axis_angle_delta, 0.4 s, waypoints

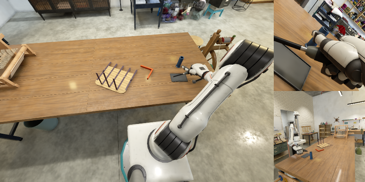R 595 -409 36, 32 -7 -95, 95 2 32, 0, tips 92 136 113, 31 50 89, 8 53 78, -17 56 70, -41 64 74. Base. Camera 10 146 789, 53 -6 -85, -12 -99 0

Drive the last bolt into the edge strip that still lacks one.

position: 6.9 12.5 7.9; rotation: -0.22 -0.53 0.81 24.1; thumb: 0.0 0.1 0.0; index: 0.0 0.1 -0.2; middle: 0.0 0.2 0.0; ring: 0.0 0.1 -0.1; little: 0.0 0.0 0.0
base: 0.0 0.0 0.0
